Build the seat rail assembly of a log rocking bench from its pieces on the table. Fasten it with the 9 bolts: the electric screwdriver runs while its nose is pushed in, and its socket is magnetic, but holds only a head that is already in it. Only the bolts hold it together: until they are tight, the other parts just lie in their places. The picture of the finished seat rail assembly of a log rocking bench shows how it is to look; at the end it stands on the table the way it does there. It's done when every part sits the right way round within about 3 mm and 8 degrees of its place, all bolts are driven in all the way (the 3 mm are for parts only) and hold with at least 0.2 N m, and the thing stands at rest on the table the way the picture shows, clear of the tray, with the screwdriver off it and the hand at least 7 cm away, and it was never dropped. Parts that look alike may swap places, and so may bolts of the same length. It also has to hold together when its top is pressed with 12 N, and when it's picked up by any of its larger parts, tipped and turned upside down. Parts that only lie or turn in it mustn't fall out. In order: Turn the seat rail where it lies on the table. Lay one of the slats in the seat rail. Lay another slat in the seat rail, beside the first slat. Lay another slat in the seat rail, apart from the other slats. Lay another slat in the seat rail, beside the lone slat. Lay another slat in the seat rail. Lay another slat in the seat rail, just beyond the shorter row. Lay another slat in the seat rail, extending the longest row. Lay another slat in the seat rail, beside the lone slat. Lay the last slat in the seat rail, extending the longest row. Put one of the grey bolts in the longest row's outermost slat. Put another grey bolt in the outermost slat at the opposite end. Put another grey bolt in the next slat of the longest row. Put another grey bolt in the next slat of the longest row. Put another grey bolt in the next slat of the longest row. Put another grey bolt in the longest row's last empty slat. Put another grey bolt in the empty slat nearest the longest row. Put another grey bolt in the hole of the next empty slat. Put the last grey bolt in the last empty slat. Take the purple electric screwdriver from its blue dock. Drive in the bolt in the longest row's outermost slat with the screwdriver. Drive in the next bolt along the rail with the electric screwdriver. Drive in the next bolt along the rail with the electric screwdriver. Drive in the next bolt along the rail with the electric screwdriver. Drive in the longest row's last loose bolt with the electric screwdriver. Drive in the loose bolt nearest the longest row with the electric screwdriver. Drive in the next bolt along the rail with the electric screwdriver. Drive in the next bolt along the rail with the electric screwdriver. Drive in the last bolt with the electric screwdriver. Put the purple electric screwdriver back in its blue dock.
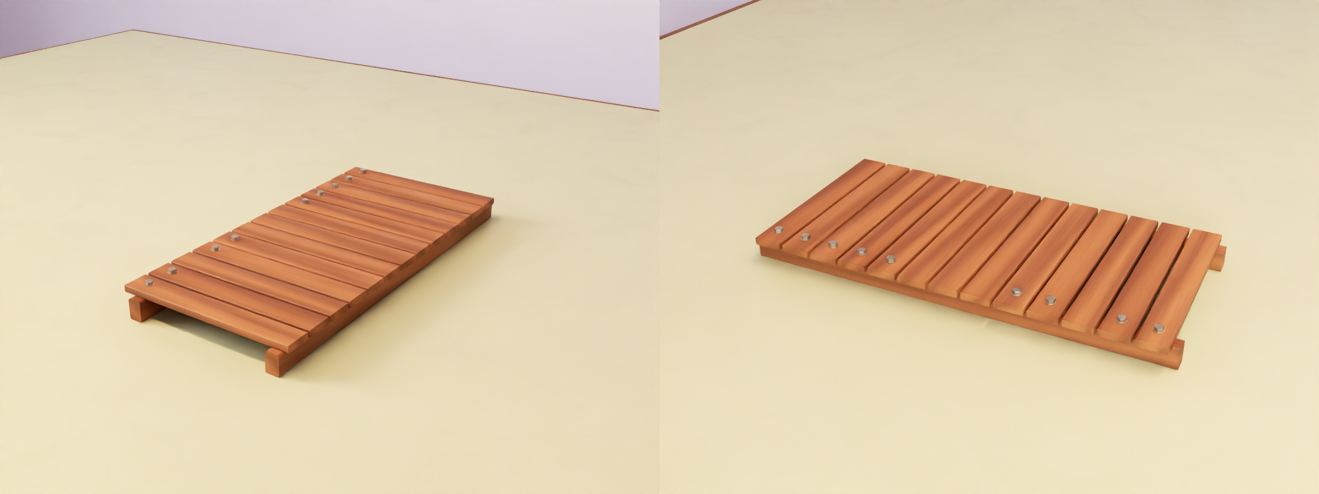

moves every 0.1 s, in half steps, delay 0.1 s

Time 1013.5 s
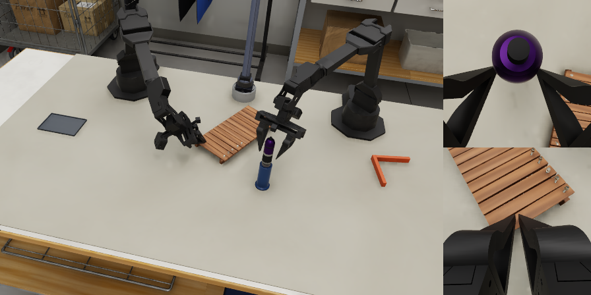C544 R489716479564576516532493406004 L537692440477591466418501557055

R500512502500500502500 L486482481496500504460
R498514504500500504500 L491482487496500504460
R496518504 L493482491498500504460
R497520506503498506500
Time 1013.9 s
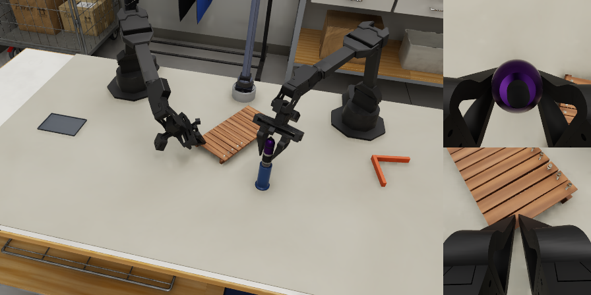C544 R488717479563576516532493405004 L536692438477591465417501556030

R497522506
hold
hold
hold
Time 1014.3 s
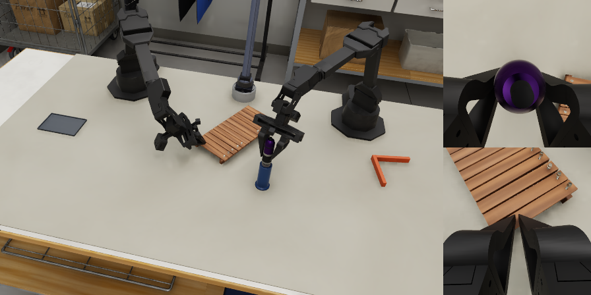C544 R488717479563576516532493405004 L536692438477591466417500556030

hold
hold
hold
hold
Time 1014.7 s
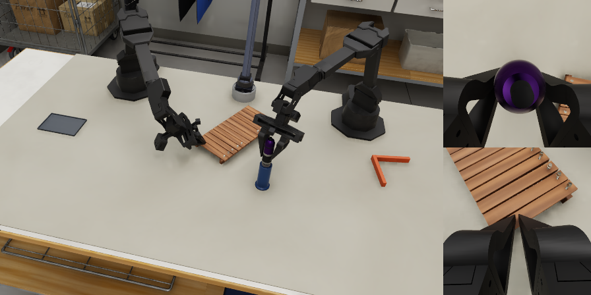C544 R488717479563576516532494405004 L536692438477591466417500556030

hold
hold
hold
hold
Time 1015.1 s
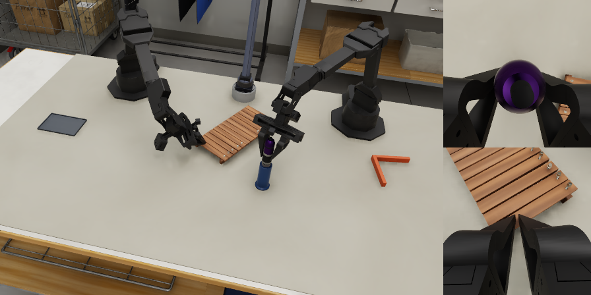C544 R488717479563576516532494405004 L536692438477591466417500556030

hold
hold
L491480495496500504500
L493460493495500507500
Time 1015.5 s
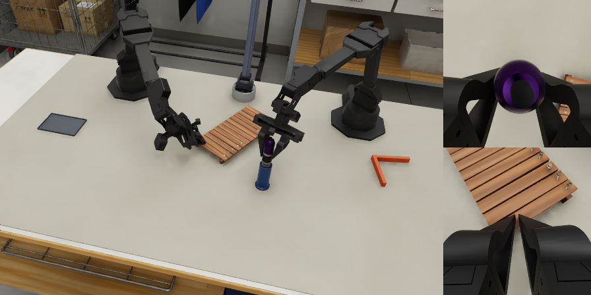C544 R488717479563576516532494405004 L536692438477591466417500556030

L493434493493500509500
L495408492491500511500
L497386494
L499362494
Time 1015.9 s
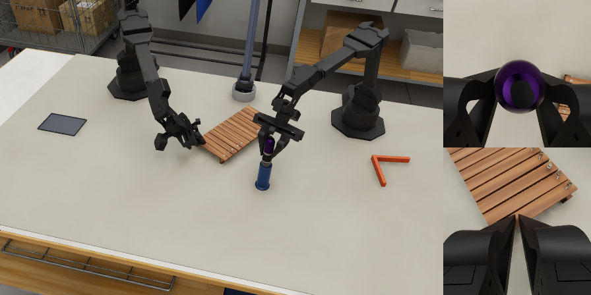C544 R488717479563576516532494405004 L536690438478591466418501557030

L500348496
L500356498493500509500
L498372500495500507500
L491388507497504506500
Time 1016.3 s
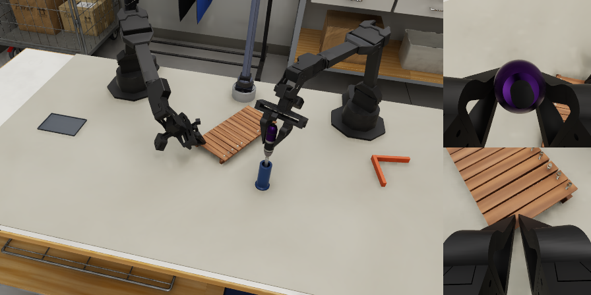C544 R488717479563576516532494405004 L536677438477591466418501557030

L483402514497510506500
L470428523497520506500
L457456533497530506500
L446482540496538504500
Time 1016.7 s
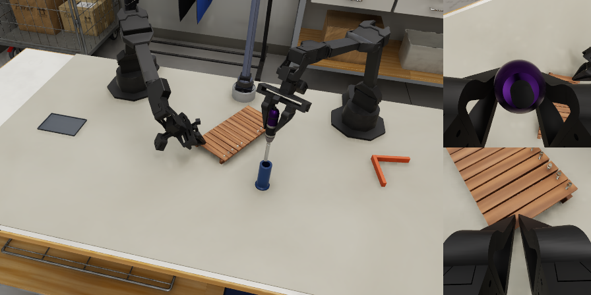C544 R488717479563576516532494405004 L534664440475591467421500562030

L440502546496544504500
L435506549496546504500
L431504549497548506500
L431506549497548506500
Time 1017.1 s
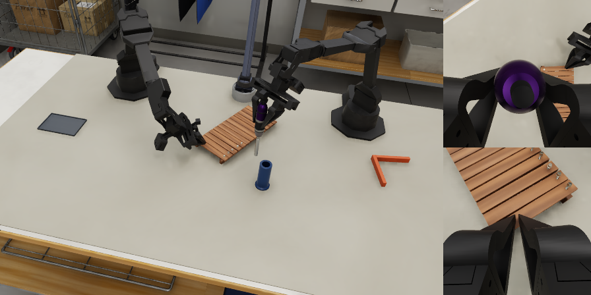C544 R489717479563576516532494405004 L526667447468591474439501579030

L429502550497548508500
L429502552497548508500
L429504554499548508500
L431506553499546506500
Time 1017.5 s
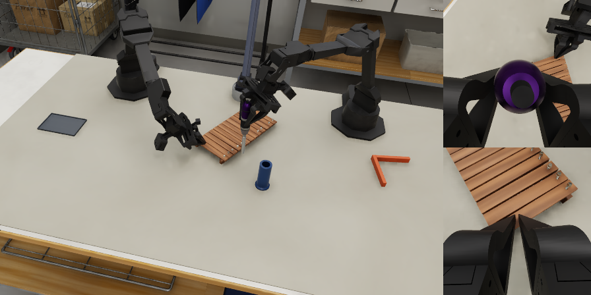C544 R489717479563576516532494405004 L516673455463591484463501593030

L435506551499544506500
L444506544499538506500
L451504535499530508500
L466502524499520508500
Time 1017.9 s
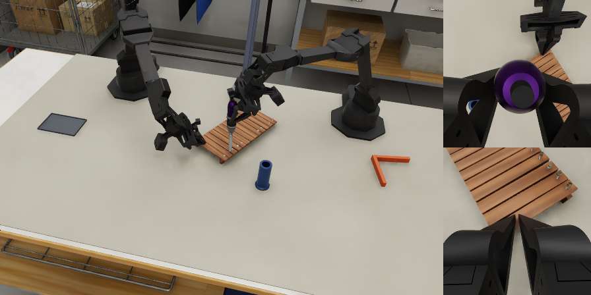C544 R489717479563576516532494405004 L506678463460592494487500599030

L479500512499512506500
L488494505
hold
hold
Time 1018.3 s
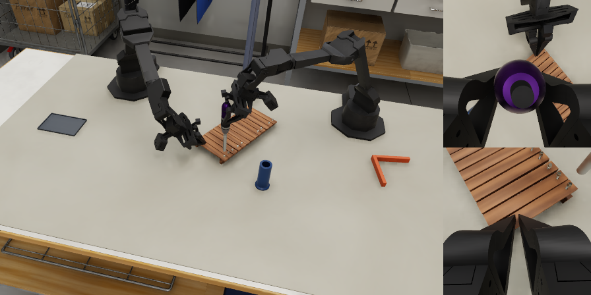C544 R489717479563576516532494405004 L504681465459591497494500600030

hold
hold
hold
hold
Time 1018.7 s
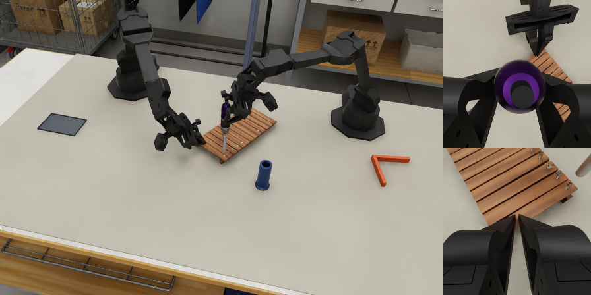C544 R489717479563576516532494405004 L504682465459591497494500600030

hold
hold
hold
hold
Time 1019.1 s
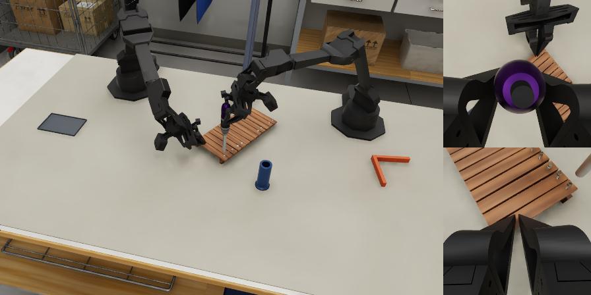C544 R489717479563576516532494405004 L504682465459591497494500600030

hold
hold
hold
hold
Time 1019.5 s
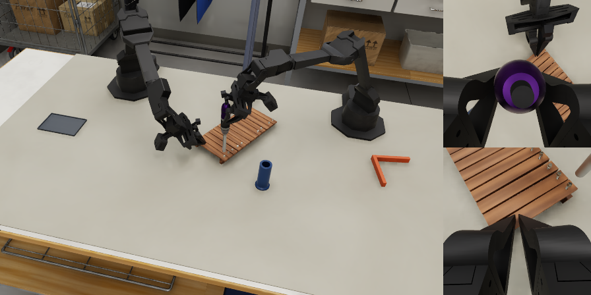C544 R489717479563576516532494405004 L504682465459591497494500600030

hold
hold
hold
hold
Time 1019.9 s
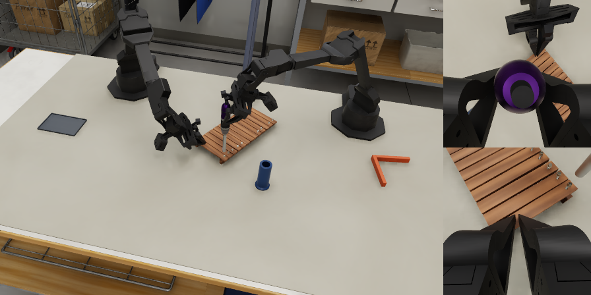C544 R489717479563576516532494405004 L504682465459591497494500600030

hold
hold
hold
hold
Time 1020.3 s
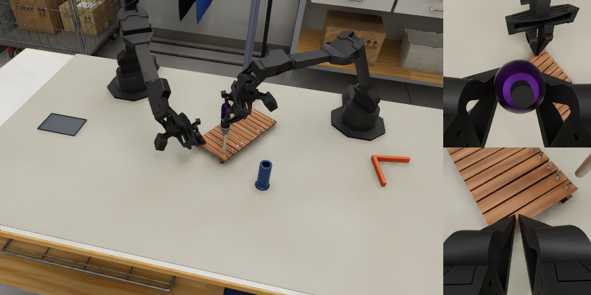C544 R489717479563576516532494405004 L504682465459591497494500600030

hold
hold
hold
hold
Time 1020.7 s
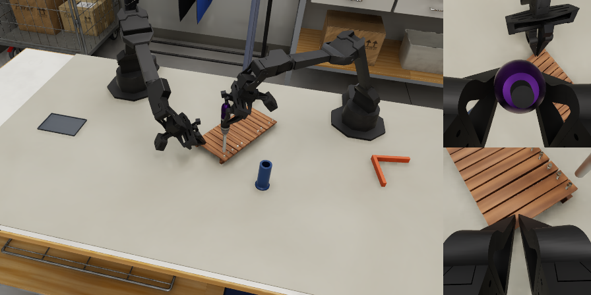C544 R489717479563576516532494405004 L504682465459591497494500600030

hold
hold
hold
hold
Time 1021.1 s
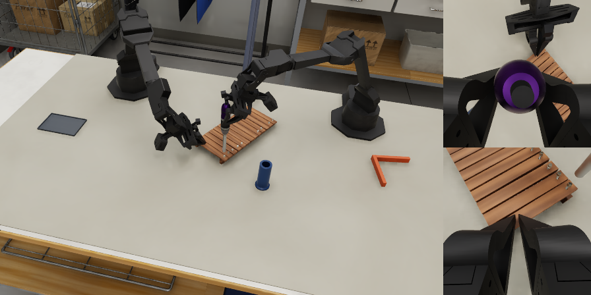C544 R489717479563576516532494405004 L504682465459591497494500600030

hold
hold
hold
hold
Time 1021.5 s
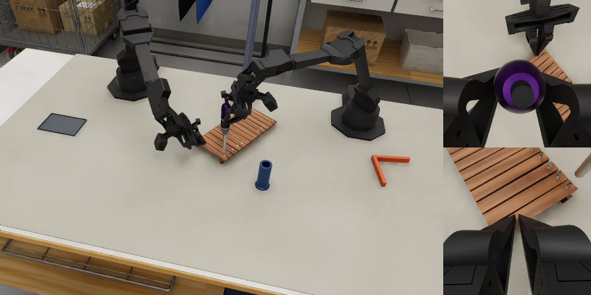C544 R489717479563576516532494405004 L504682465459591498494500600030

hold
hold
hold
hold
